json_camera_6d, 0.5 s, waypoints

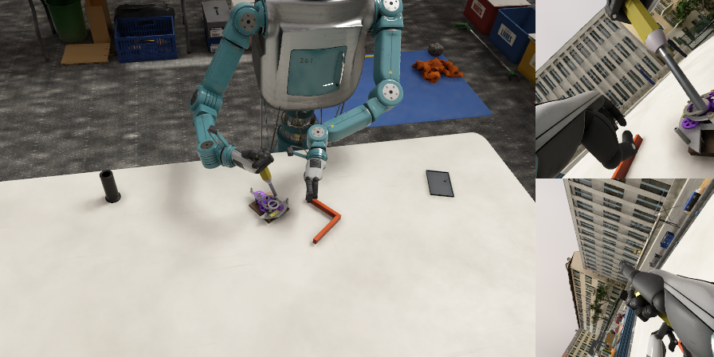R 30 -82 1258, 91 -41 -10, 27 75 -60, 0, tips 67 94 80, 22 37 67, 5 33 57. L 125 75 1381, -8 99 12, 3 -12 99, 4, tips 18 -33 106, 18 -61 108, 7 -43 74. Base. Camera 1876, 4 -69 -72
{"right": {"position": [0.030, -0.082, 1.258], "rotation": [-0.322, -0.519, -0.792, 0.275, 0.749, -0.602], "gripper": 0.000, "thumb": [0.067, 0.094, 0.080], "index": [0.022, 0.037, 0.067], "middle": [0.005, 0.033, 0.057]}, "left": {"position": [0.125, 0.075, 1.381], "rotation": [-0.996, -0.087, 0.017, 0.028, -0.123, 0.992], "gripper": 0.004, "thumb": [0.018, -0.033, 0.106], "index": [0.018, -0.061, 0.108], "middle": [0.007, -0.043, 0.074]}, "base": [0.000, 0.000, 0.000]}

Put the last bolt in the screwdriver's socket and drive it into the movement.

{"right": {"position": [0.063, -0.124, 1.252], "rotation": [-0.168, -0.641, -0.749, 0.273, 0.700, -0.660], "gripper": 0.000, "thumb": [0.064, 0.096, 0.080], "index": [0.022, 0.039, 0.060], "middle": [0.005, 0.038, 0.055]}, "left": {"position": [0.232, 0.053, 1.412], "rotation": [-0.992, -0.122, -0.039, -0.011, -0.226, 0.974], "gripper": 0.005, "thumb": [0.018, -0.032, 0.106], "index": [0.018, -0.062, 0.108], "middle": [0.007, -0.043, 0.074]}, "base": [0.000, 0.000, 0.000]}
